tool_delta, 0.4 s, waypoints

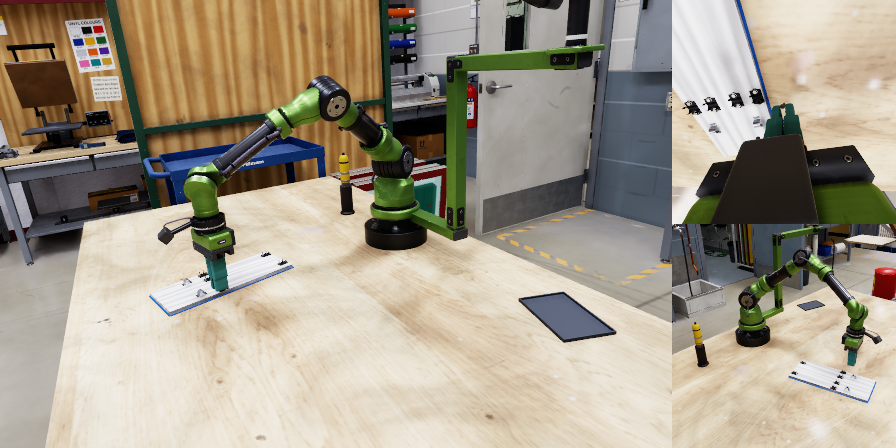R -286 428 889, 0 100 0, 64 0 -77, 6. Camera 473, -3 33 94, 100 8 0

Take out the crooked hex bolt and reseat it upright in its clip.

R500500470500500500499
